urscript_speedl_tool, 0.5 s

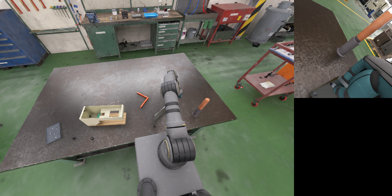R 273 697 535, 0 100 -1, 68 0 -73, 1, tips 13 34 103, 14 47 104, 4 48 105. Base. Camera 1551, 0 81 59, 100 0 0

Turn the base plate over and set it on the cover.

speedl(in_tool([0.007, 0.000, -0.142, 0.02, 0.07, -0.01]), a=5)
rq_move(255)
set_thumb([0.000, 0.000, 0.000])
set_index([0.000, 0.000, 0.000])
set_middle([0.000, 0.000, 0.000])
set_base([0.000, 0.000, 0.000])
